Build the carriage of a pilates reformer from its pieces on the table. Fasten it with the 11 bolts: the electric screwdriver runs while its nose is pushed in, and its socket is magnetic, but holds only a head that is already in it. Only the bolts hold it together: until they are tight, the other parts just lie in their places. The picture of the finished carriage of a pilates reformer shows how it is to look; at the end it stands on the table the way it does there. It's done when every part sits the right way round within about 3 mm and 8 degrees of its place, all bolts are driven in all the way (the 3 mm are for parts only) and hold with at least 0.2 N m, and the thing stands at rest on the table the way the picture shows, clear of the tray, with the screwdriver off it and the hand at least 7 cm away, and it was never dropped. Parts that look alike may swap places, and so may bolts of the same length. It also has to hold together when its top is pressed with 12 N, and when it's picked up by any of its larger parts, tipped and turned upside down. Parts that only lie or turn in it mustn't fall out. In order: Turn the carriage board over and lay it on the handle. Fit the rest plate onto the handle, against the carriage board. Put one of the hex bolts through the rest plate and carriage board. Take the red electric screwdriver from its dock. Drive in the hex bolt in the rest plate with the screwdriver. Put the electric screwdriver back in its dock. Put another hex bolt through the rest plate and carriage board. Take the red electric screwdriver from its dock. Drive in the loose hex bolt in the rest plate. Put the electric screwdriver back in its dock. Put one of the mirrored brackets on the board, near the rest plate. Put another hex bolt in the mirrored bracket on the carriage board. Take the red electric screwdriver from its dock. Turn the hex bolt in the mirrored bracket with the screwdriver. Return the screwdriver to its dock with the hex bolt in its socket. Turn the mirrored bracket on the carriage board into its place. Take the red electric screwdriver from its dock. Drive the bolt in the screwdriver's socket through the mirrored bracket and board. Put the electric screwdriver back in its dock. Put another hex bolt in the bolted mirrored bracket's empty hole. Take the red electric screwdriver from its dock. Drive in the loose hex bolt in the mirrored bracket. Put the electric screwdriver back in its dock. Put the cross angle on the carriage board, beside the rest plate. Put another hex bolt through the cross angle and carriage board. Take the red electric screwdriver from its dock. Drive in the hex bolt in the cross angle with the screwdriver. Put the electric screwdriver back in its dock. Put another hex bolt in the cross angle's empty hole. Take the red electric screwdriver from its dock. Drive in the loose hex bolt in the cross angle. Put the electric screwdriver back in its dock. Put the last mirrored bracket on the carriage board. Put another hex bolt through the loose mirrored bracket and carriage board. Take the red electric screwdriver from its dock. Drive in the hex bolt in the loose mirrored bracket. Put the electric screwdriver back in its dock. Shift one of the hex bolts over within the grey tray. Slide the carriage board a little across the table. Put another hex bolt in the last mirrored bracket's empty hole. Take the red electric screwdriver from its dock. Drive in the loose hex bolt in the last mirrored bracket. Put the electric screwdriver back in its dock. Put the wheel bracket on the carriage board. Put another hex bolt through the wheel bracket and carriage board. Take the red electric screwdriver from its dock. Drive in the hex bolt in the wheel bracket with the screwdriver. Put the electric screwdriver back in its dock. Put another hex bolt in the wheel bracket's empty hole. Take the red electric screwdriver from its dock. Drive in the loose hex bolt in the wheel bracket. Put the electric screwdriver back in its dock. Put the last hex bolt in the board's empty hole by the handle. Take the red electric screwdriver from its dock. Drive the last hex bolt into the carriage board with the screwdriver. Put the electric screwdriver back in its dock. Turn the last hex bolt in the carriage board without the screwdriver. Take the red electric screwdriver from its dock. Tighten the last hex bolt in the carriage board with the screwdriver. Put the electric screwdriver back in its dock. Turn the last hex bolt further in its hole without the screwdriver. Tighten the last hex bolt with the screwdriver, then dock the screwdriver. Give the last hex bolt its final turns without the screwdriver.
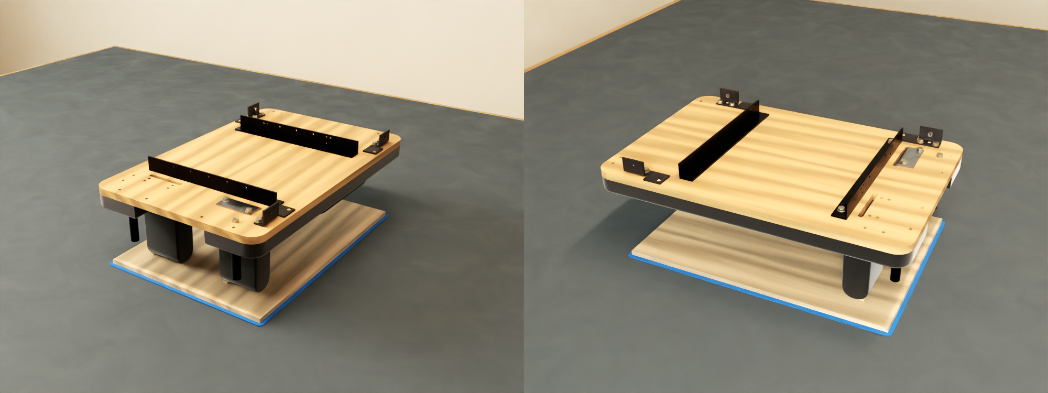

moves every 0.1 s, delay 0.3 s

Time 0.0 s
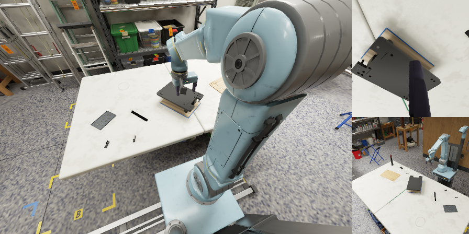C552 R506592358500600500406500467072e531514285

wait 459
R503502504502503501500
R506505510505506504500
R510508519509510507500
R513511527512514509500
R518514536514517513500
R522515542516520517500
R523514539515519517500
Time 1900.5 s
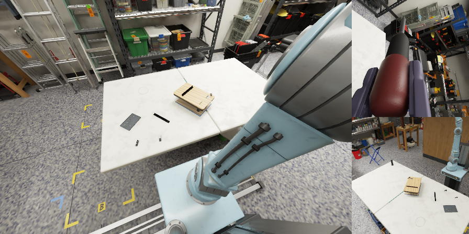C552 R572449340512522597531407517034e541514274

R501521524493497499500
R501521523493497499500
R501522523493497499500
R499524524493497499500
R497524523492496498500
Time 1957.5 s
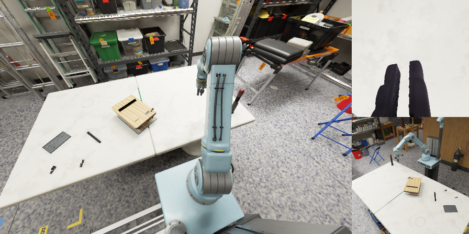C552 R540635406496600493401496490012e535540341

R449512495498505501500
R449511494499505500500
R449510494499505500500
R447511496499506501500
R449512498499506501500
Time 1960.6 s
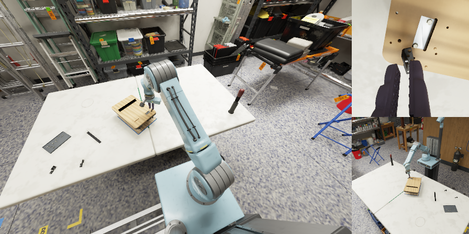C552 R456659398491599488402494521012e489560346

hold
hold
hold
hold
hold
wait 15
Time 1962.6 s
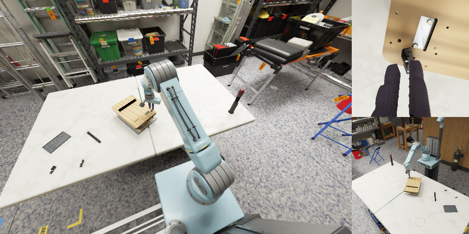C552 R456659398491599488402494521012e489560346

hold
hold
hold
hold
hold
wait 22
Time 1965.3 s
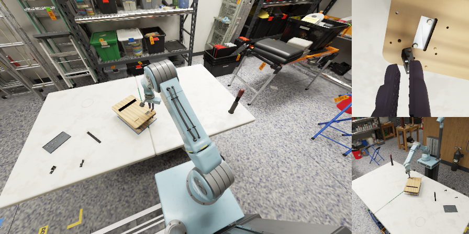C552 R456659398491599488402494521012e489560346

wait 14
R500503501
R500508502500501502500
R500511502500501503500
R500511502
R500509500
R500507499
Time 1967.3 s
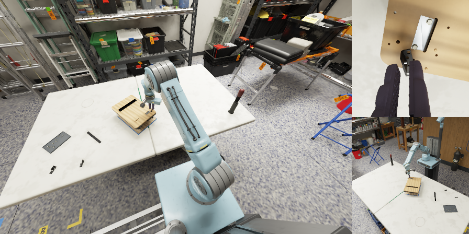C552 R456661398490599488403492522012e490561346

R501505499
R501503500
R502502500
hold
hold
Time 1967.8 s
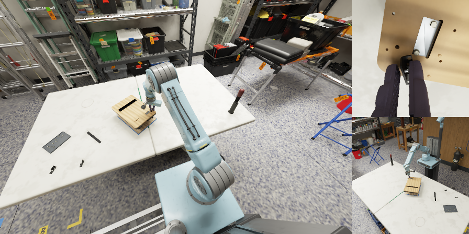C552 R456665398489599488403491522012e490563348

R500499500500500500488
hold
hold
hold
hold
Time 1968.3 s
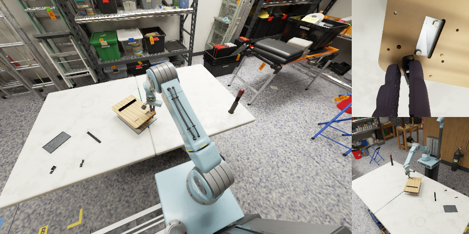C552 R457665398489599488403491522006e490563348

hold
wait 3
R500497499
R500493499
R500491500
R500492501
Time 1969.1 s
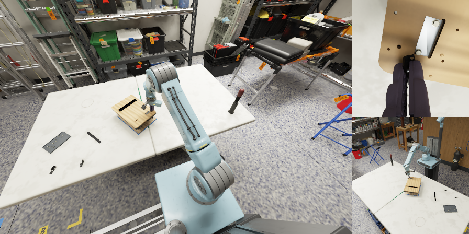C552 R457665398489599488403491522004e490563348

hold
R500498500
hold
hold
hold
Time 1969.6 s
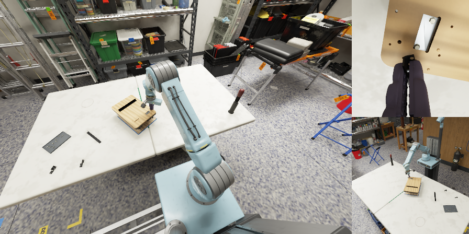C552 R457662398489599488403491522004e490561347

hold
hold
hold
hold
hold
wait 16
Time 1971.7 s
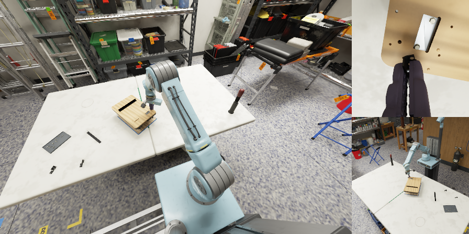C552 R457662398489599488403491522004e491561347

R500498500
R500492500
R500487500500497500500
R500487501502489500500
R500491501504482500500
R500496501505475500500
R501499502505471500500
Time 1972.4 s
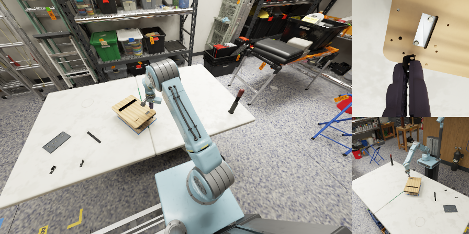C552 R457658398489599488402491517004e491559346

R501502503506469499500
R501502502506469499500
R500502501505468498500
R501501502504470498500
R500502502504473498500
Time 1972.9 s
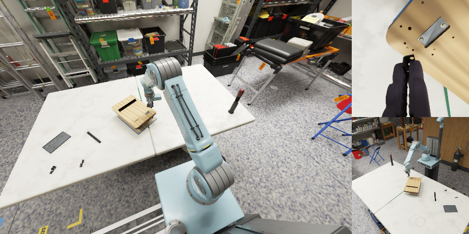C552 R457657399495600494406493466004e493558346

R500505501503479498500
R499511500502486499500
R499514500501493499500
R500511500
R500508500500499500500
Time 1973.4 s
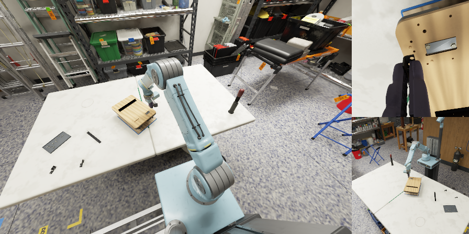C552 R457659400500600500433500425004e494558347

R501505500
R500503500
hold
R500500500
hold
